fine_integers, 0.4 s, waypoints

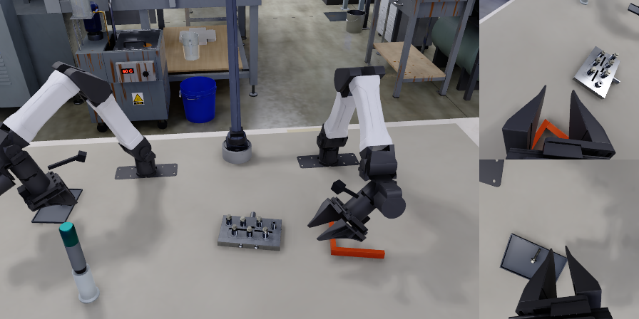R 255 -479 64, -11 25 -96, 88 48 2, 23. L 467 160 91, 21 -74 -64, -96 -27 -1, 45. Camera 1211 -80 847, -81 6 -58, 8 100 -1
25504,-47880,6405,-14832,-25023,-2297,2258,46659,16015,9053,19562,-14969,9237,4549

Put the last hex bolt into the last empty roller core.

22130,-52024,5998,-19926,-20947,-3394,2258,46657,16036,9036,19563,-14969,9237,4549
